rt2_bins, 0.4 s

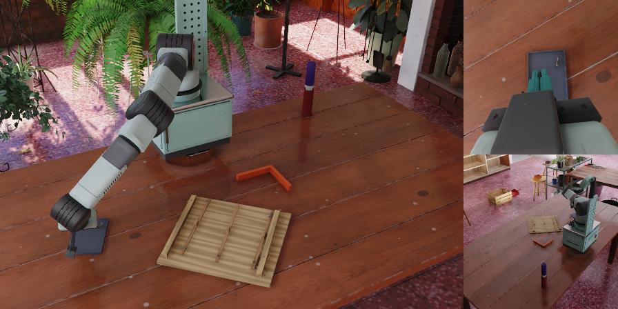R 281 -452 48, -65 24 -72, 34 94 0, 6. Camera 1553 -698 1068, -73 42 -54, 48 88 2

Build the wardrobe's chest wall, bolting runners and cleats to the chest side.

0 125 127 116 130 134 123 255
